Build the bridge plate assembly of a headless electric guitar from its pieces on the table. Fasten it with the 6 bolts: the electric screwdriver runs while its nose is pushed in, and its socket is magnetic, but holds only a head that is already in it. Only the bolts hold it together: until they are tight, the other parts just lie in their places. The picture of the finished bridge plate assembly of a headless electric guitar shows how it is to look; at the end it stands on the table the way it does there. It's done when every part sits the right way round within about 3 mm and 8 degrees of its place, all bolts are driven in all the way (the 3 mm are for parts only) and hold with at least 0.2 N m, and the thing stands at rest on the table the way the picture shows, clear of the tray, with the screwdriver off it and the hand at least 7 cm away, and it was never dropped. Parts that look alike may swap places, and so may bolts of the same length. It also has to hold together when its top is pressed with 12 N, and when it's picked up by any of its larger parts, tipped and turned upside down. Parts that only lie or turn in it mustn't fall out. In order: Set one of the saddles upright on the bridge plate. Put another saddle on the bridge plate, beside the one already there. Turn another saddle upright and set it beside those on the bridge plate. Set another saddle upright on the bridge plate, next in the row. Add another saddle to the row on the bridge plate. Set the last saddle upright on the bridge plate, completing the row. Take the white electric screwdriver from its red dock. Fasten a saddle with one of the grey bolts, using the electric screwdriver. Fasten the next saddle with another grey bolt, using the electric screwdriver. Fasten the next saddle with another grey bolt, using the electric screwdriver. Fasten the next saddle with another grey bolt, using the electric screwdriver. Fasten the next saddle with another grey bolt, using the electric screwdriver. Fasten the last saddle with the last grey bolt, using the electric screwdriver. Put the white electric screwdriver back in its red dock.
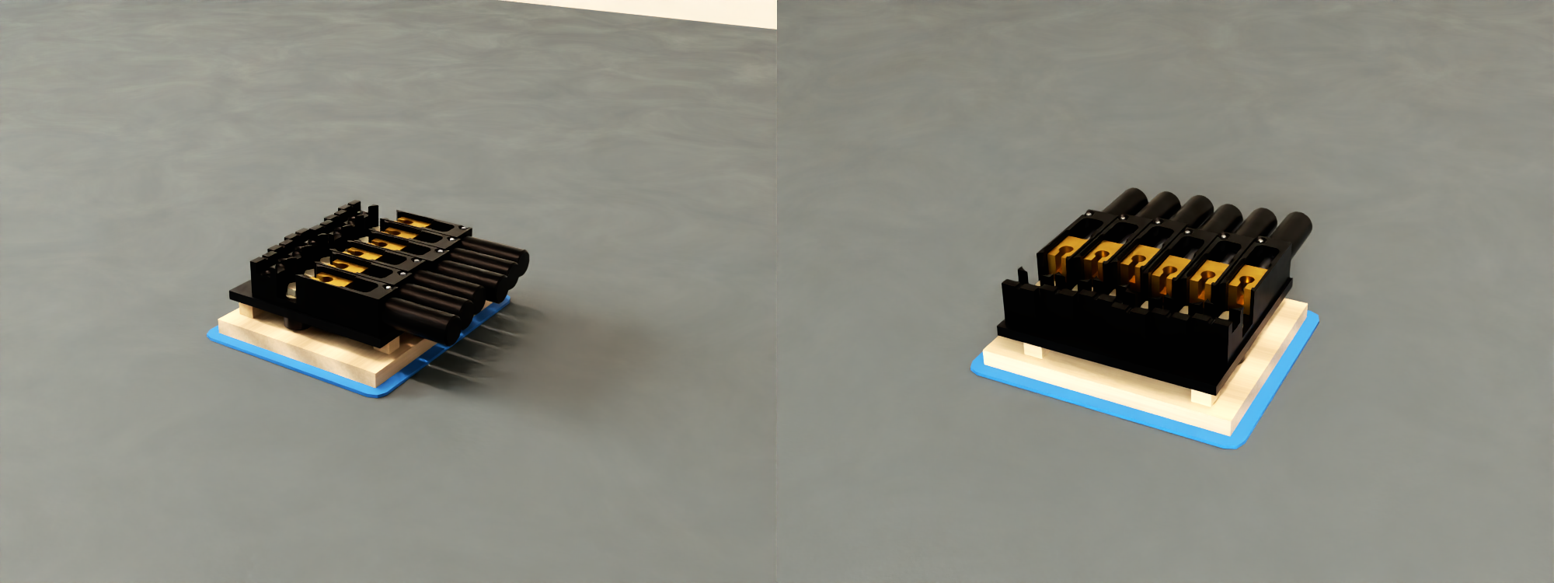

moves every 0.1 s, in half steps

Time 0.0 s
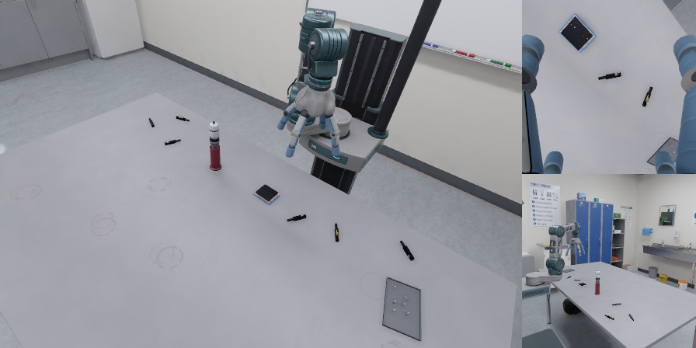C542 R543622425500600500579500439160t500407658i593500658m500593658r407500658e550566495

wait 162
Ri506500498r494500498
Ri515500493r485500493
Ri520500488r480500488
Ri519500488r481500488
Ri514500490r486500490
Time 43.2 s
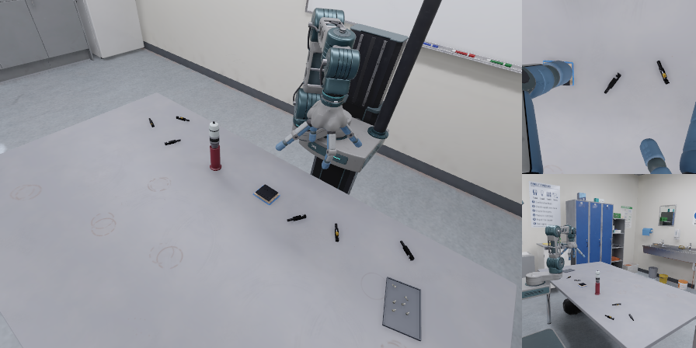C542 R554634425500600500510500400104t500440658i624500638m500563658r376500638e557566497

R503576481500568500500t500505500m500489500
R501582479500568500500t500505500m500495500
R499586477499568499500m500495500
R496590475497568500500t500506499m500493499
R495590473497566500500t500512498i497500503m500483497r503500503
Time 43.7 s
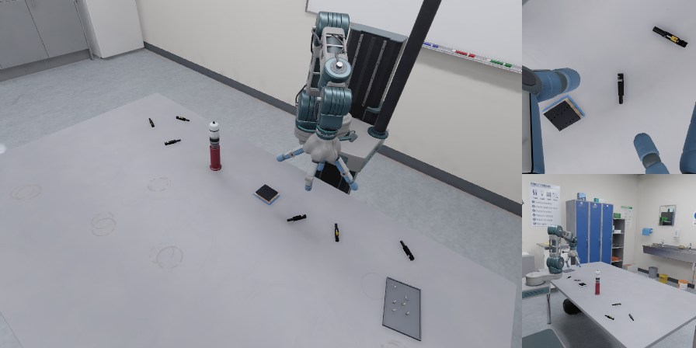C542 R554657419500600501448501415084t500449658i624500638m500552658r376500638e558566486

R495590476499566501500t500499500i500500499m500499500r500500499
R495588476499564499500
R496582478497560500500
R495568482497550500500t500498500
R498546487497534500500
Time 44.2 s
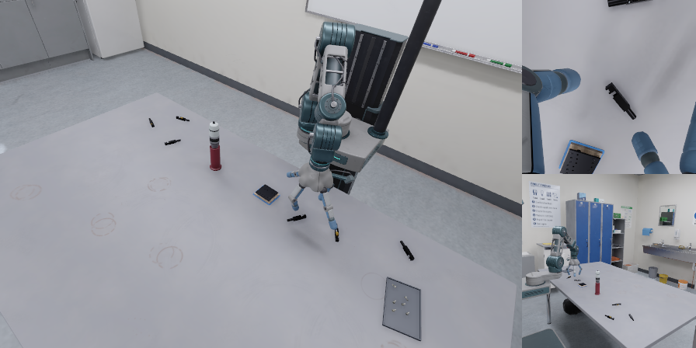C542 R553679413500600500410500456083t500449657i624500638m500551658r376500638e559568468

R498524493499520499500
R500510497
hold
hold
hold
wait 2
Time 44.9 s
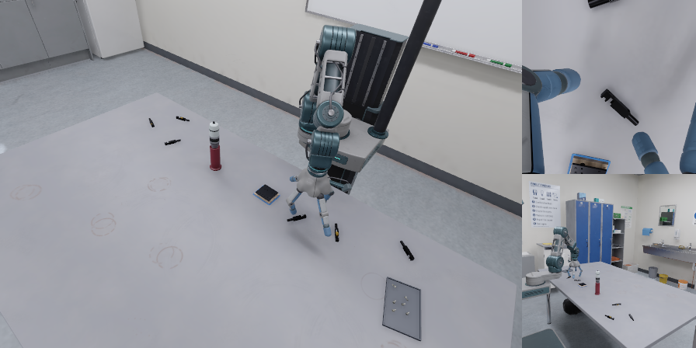C542 R553682412501600500407501464083t500449657i624500638m500551658r376500638e559569465

hold
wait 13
R513510504500502500500
R526524507
R527534509500502500500
R520538508
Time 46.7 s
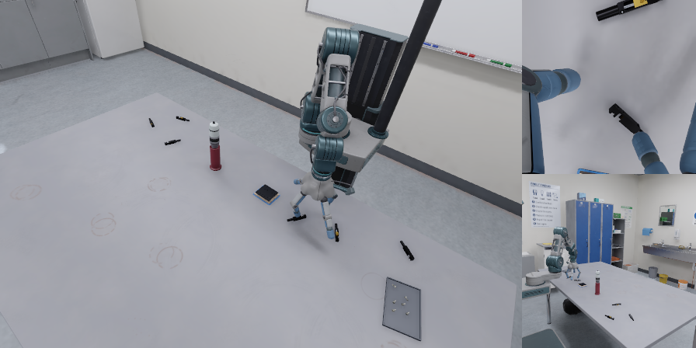C542 R558688414501600500406501466083t500449657i624500638m500551658r376500638e560570463

R513530504
R506518500
R503508497
R503506494
R504506490500500500500
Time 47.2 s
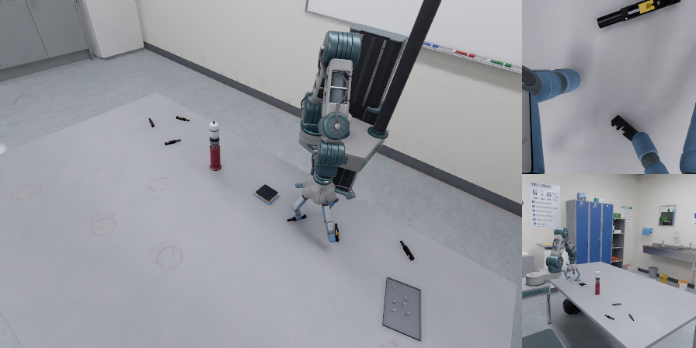C542 R559691413500600500406500466083t500449657i624500638m500551657r376500638e561571459

R505508486500500500500m500501500
R505508486
R505506486
R504500487
R504492487
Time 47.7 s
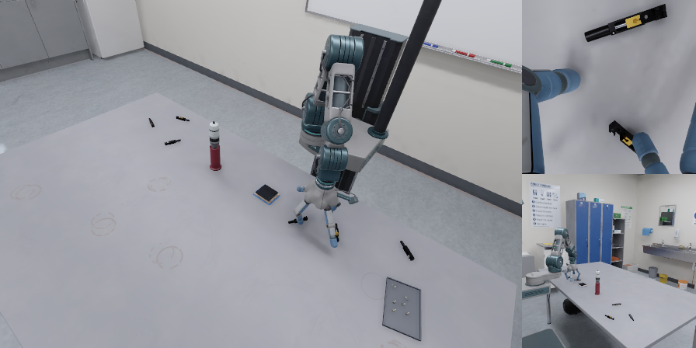C542 R560692409500600500406500466084t500449657i624500638m500551657r376500638e562572456

R497480492
R487468496
R463470499
R442480501
R439488501
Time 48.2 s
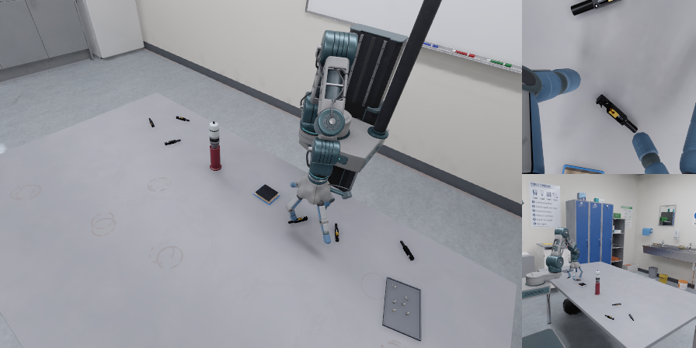C542 R553686408500600500406500466084t500449657i624500638m500551657r376500638e559571460

R448490501
R469494501
hold
hold
hold
hold
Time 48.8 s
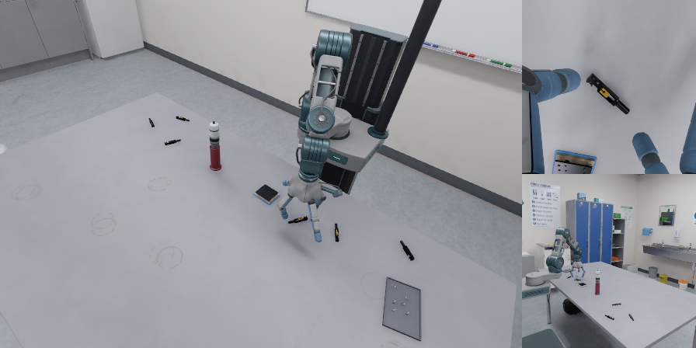C542 R546685408500600500406500466084t500449657i624500638m500551657r376500638e556571461

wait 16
R500502500
R500514500
R501528499501502499500
R501536499
R501534499
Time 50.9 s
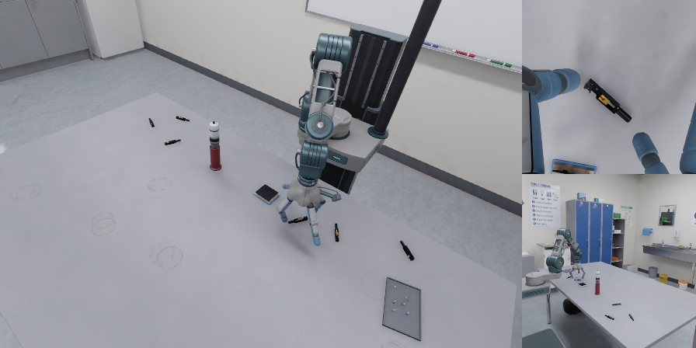C542 R546690408501600500406501467084t500449657i624500638m500551657r376500638e555573457

R500524500
R500516500
hold
R500502500
hold
hold
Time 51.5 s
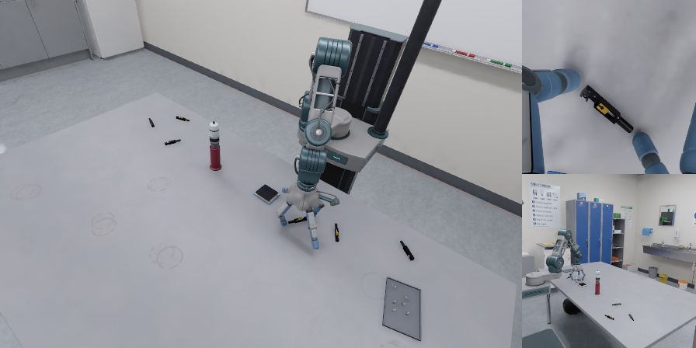C542 R546693408501600500406501467084t500449657i624500638m500551657r376500638e555574455

hold
Rm500500501
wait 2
Rt500511500m500490500
Rt500512500m500488500
Rt500512500m500488500
Rt500502500i499500501m500495499r501500501
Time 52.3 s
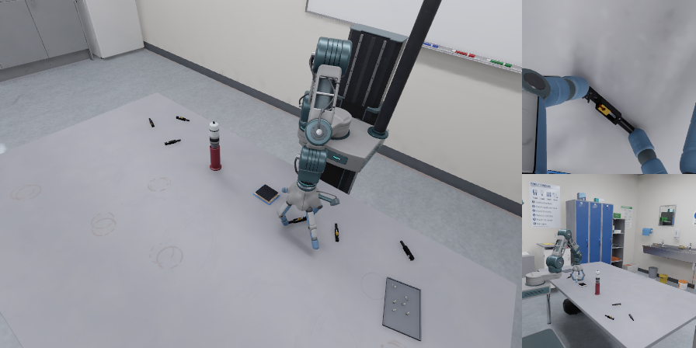C542 R546693408500600500406500467066t500459658i624500638m500545658r376500638e555574455

Rt500501499i497500502m500495498r503500502
Ri496500503r504500503
Rt500503499i495500504m500494499r505500504
Ri495500504r505500504
hold
Ri496500503r504500503
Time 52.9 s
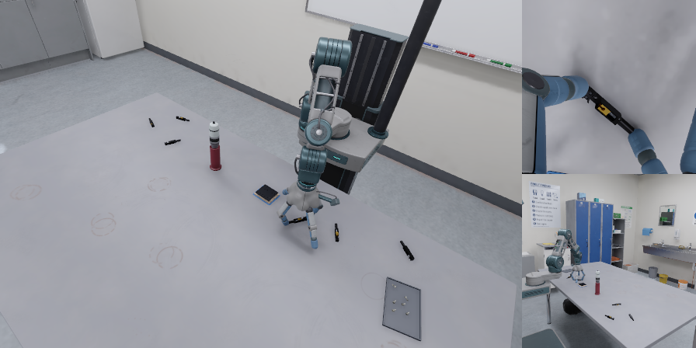C542 R546693408501600500406501467066t500459657i617500644m500544657r383500644e555574455

Ri497500503r503500503
R500500500
R500498500
R500496500i501500499r499500499
R500492500i503500497r497500497
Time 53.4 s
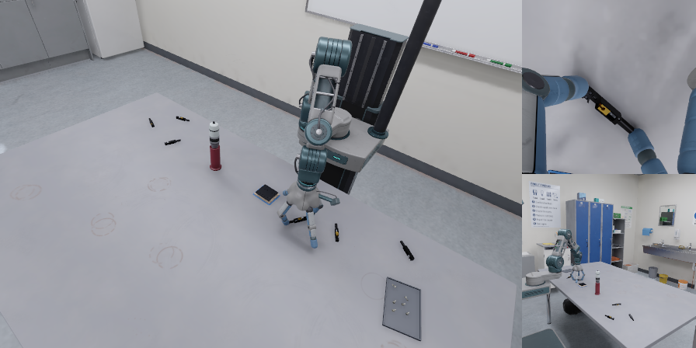C542 R546693408501600500406501467066t500459657i615500646m500544657r385500646e555574455

R500488500
R500484500499500501500i499500501
R500480500i497500502
R500478500
R500476500i499500501
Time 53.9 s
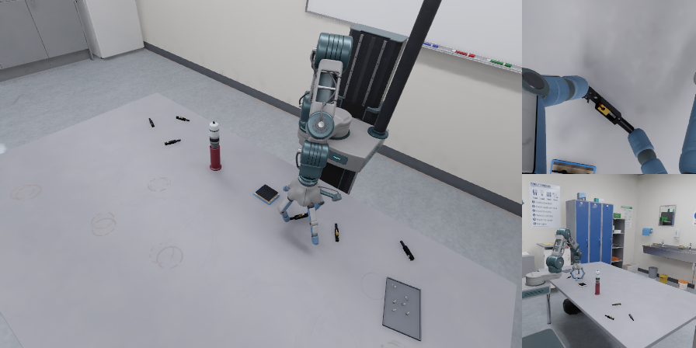C542 R546688408500600500406500467066t500459657i614500646m500544657r382500644e556572458

R500482500
R500490500
Ri501500499
Ri503500497
Ri503500498
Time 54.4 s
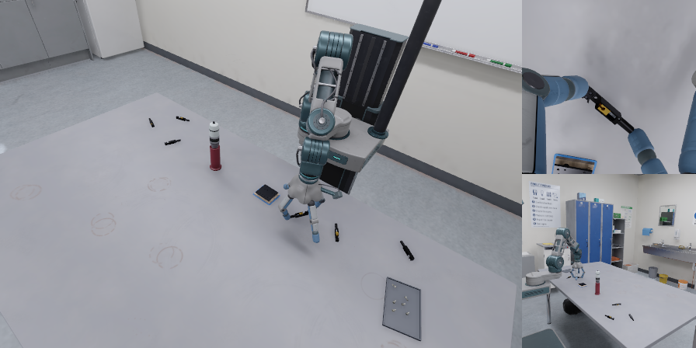C542 R546686408500600500406500467066t500459657i617500644m500544657r382500644e556572460

Ri499500501
Ri497500502
Ri499500500
Ri501500499
Ri499500501
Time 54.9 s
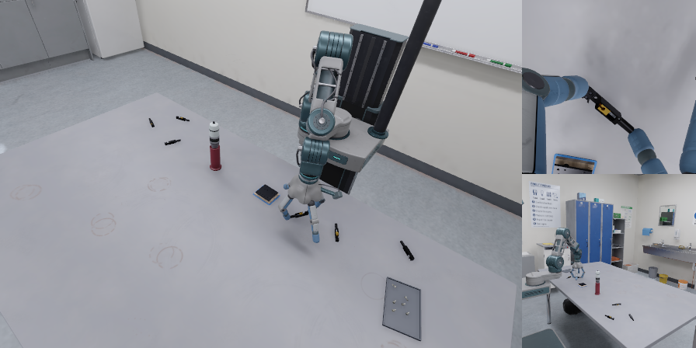C542 R546686408500600500406500467066t500459657i616500645m500544657r382500644e556572460

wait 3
Ri501500499
hold
R499500501
R490498507500496500500i499500500
R478496518500490500500
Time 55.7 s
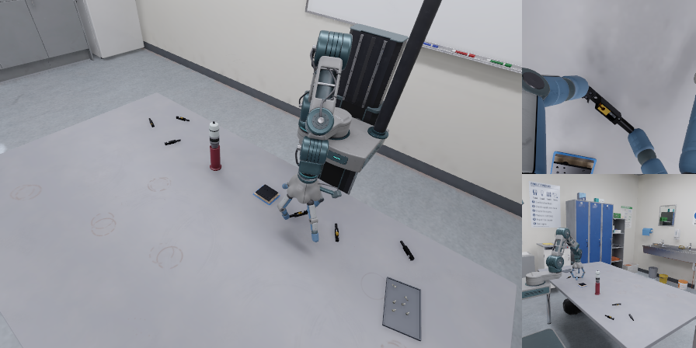C542 R545686409500600500406500465066t500459657i614500646m500544657r382500644e556571460

R460492537500480500500
R444490552500474500500
R433488561500470500500
R429490565501468499500
R429492568501466499500
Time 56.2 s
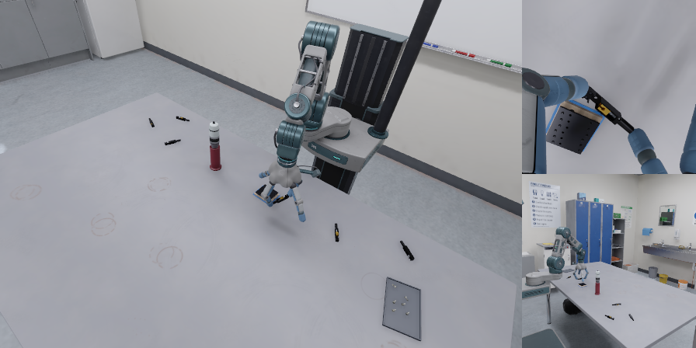C542 R529683424501600500419500441066t500459657i614500646m500544657r382500644e549569472

R429494568501466501500
R432498565501468501500
R437502559500470500500
R456510541500480500500
R478516521501490501500
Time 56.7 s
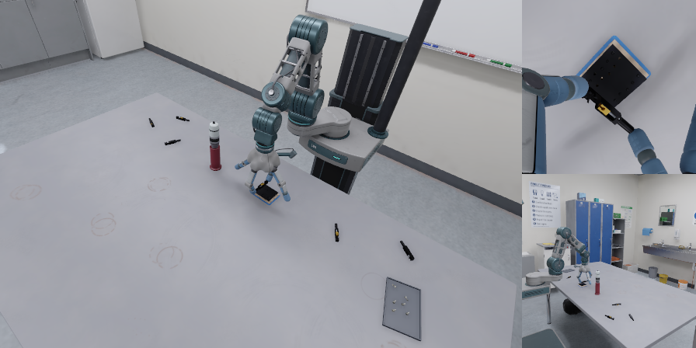C542 R514684438501600499436500423066t500459657i614500646m500544657r382500644e541569483

R495512506
hold
R500500500
hold
hold
hold
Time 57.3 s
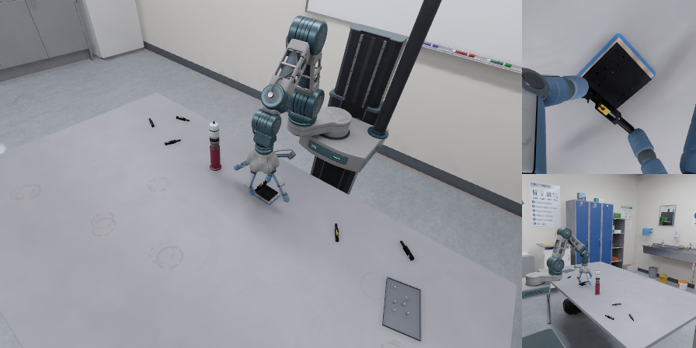C542 R513685439500600500437500423066t500459657i614500646m500544657r382500644e541569482

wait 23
R500502500
R499508501
R496514504
R496514504
R499510501
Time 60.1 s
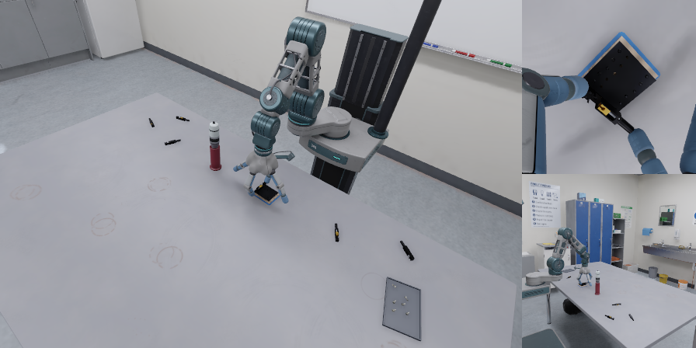C542 R513688439500600500437500423066t500459657i614500646m500544657r382500644e539570480

R500506500
R500504500
R500504500
hold
R499502499
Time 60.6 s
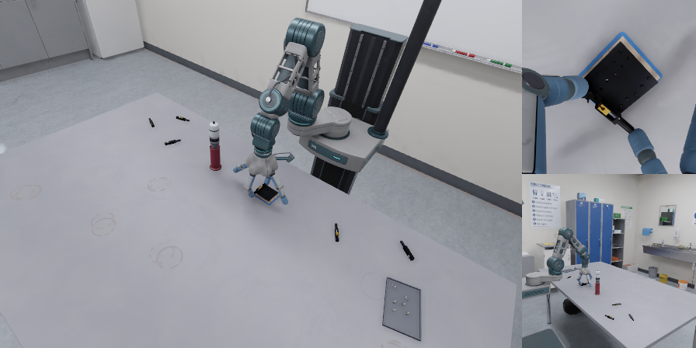C542 R513689439500600500437500423066t500459657i614500646m500544657r382500644e539570480

R497502500
R497502500
R497502500499502499500
R500502500
R501502501500500500500m500496499
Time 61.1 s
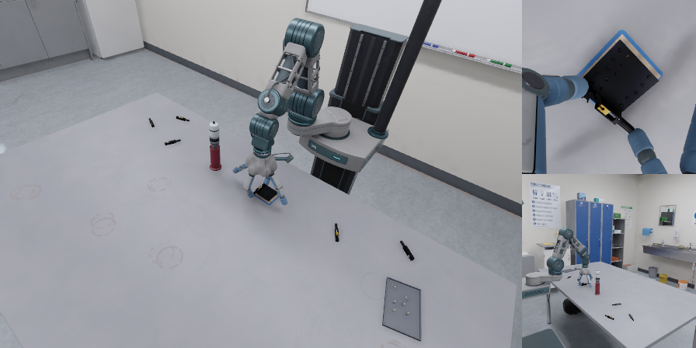C542 R512690439501600499436500423066t500458657i614500646m500544657r382500644e538571479

R503502500
R501502499
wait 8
Rt500502500m500497500
Rt500501500m500499500
Rt500498500m500502500
Rt500496500m500504500
Rt500491500i502500499m500508500r499500499
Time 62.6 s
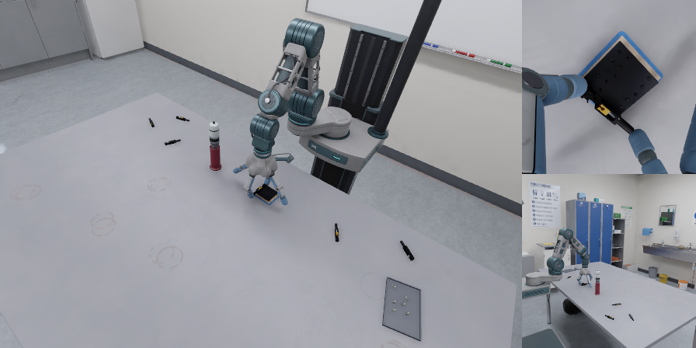C542 R513690439501600500436500423070t500456657i614500646m500546658r382500644e538571479

Ri506500496m500506500r497500497
Ri507500495r496500496
Ri507500495r496500496
R500494500i505500496r496500497
R500476500i503500497e505494521
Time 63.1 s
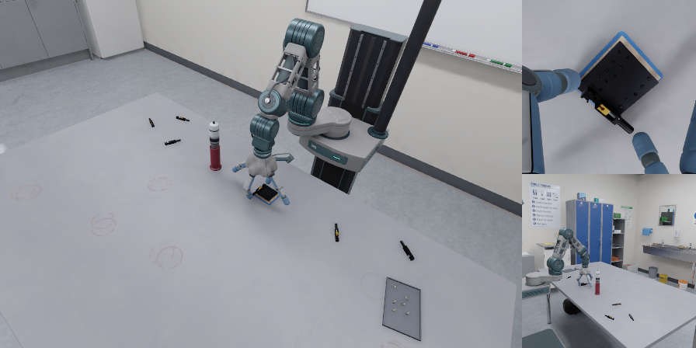C542 R513690439501600500436500423083t500449657i622500640m500551658r377500639e538570479

R500460500
R499454501i501500499
R500462500
R500480500
hold
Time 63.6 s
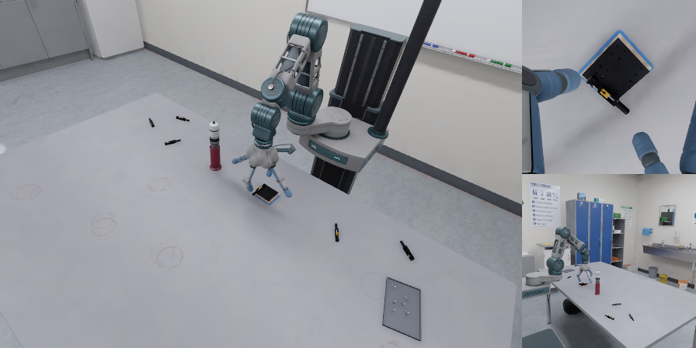C542 R513680439501600500436500423083t500449657i624500638m500551658r376500638e541568486

R500500500
hold
hold
hold
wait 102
R503498497
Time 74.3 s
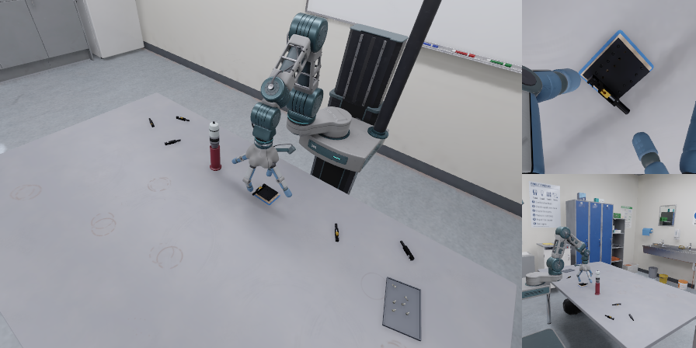C542 R513680439501600500436500423083t500449657i624500638m500551658r376500638e541568486

R514498491500496500500
R529496480500492500500
R550490467500488500500
R568486456500484500500
R580488451500480500500
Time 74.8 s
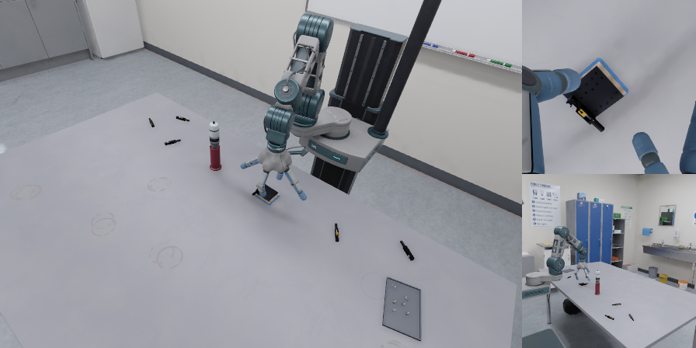C542 R523678433501600500443500418083t500449657i624500638m500551658r376500638e546568484

R584488447500480500500
R584490447500480500500
R584494447500478500500
R584498444500478500500
R584502444499480499500
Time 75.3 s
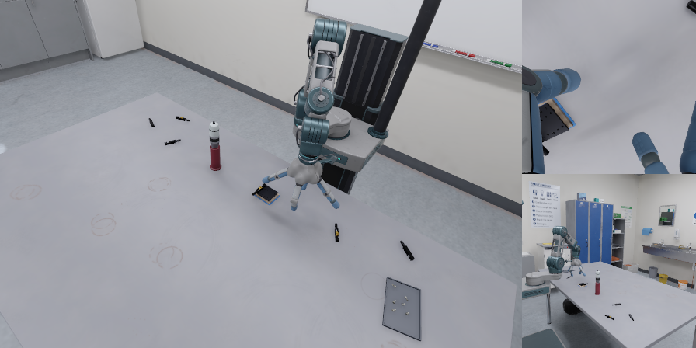C542 R548676417500600500462500408083t500449657i624500638m500551658r376500638e554568475

R585506443499480499500
R584512444500478500500
R586516446500478500500
R581518450499480499500
R576516453499482499500
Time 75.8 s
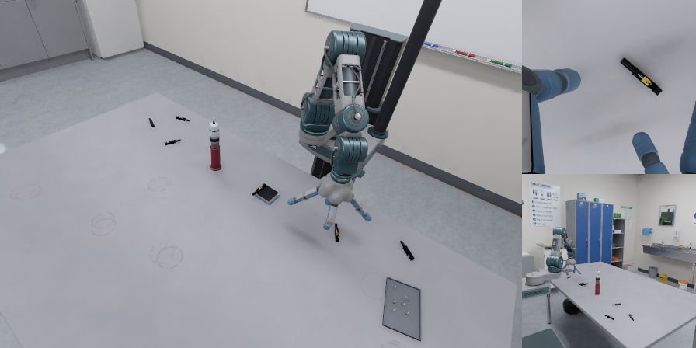C542 R570680403500600500480500402083t500449657i624500638m500551658r376500638e564570461

R563514458500484500500
R544512470500488500500
R526506483499494499500
hold
hold
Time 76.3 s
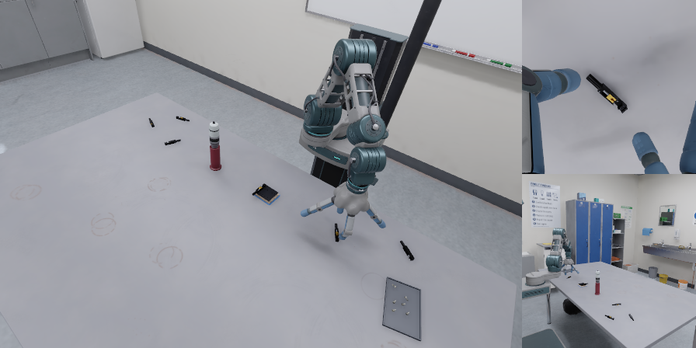C542 R579682397501600500487500401083t500449657i624500638m500551658r376500638e570573453

R500500500
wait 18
R499506501
R497518500
R496532502
R496540502
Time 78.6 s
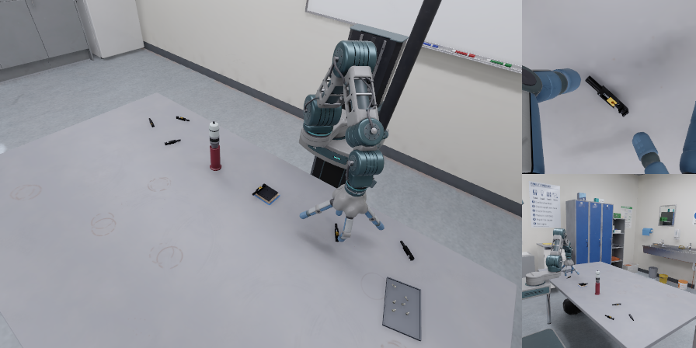C542 R578686397501600500487500401083t500449657i624500638m500551658r376500638e570574451

R499538501497502500500
R500530500
R500522500
R500514500
R500508500
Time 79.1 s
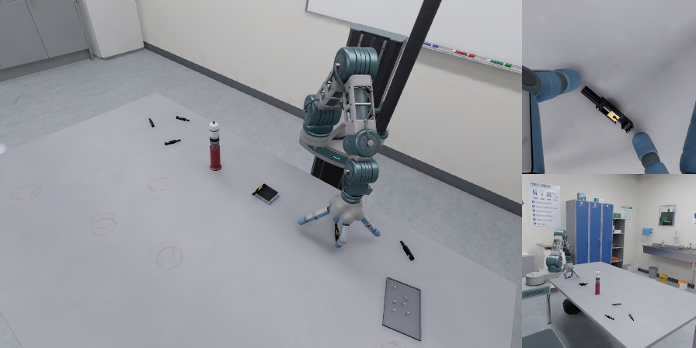C542 R578693397501600499486499401083t500449657i624500638m500551658r376500638e571576448

hold
hold
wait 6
Rt500508500m500492500
Rt500512500m500488500
Rt500512500m500488500
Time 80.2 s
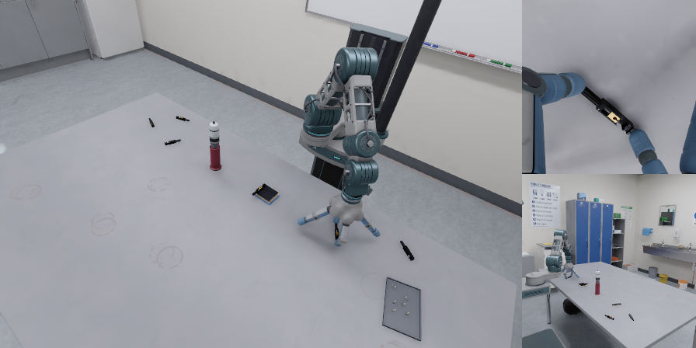C542 R578693397501600499486499401068t500456657i624500638m500544658r376500638e571577447

Rt500502499m500496499
Rt500501499i498500502m500496499r502500502
Ri497500503r504500503
Rt500503500i496500504m500496499r504500504
Rr504500503
Ri498500502r505500504
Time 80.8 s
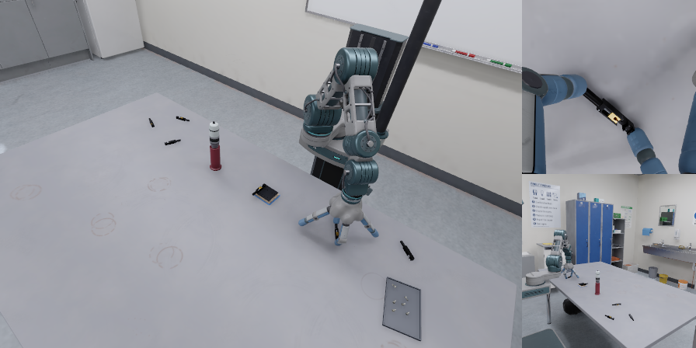C542 R578693397501600499486499401067t500457657i621500641m500543657r380500641e571577447

Rt500503500
R500500500i499500501r504500503
R500498500
R500494500500500500500
R500488500
R500484500
